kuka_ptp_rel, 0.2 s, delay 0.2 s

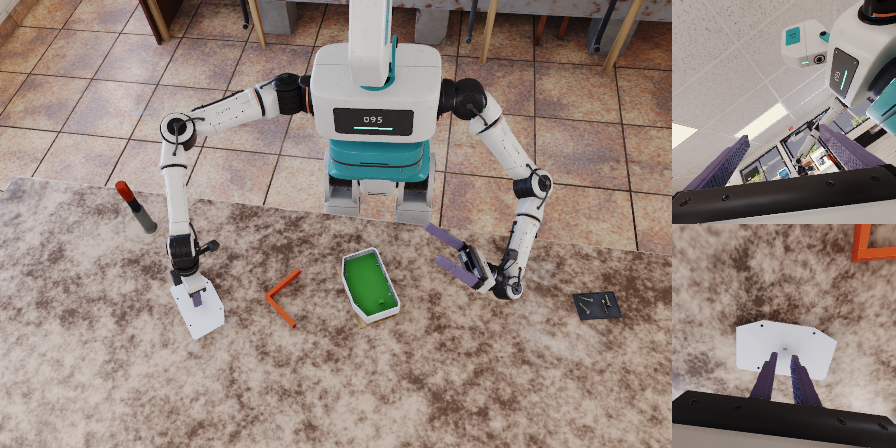R joints 100 60 -123 77 -89 63 -110, 520 -491 815, 10 -14 -98, 79 61 0, 24. L joints 27 43 -41 74 -1 92 -136, 420 174 1037, -12 -78 61, -90 -18 -40, 128. Torso joints 342. Base. Camera 1091 85 2176, -53 -12 -84, -11 99 -7

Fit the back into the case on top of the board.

R: PTP_REL {A1 -1.16, A2 -0.37, A3 -0.03, A4 -0.55, A5 -0.09, A6 -1.07, A7 0.09}
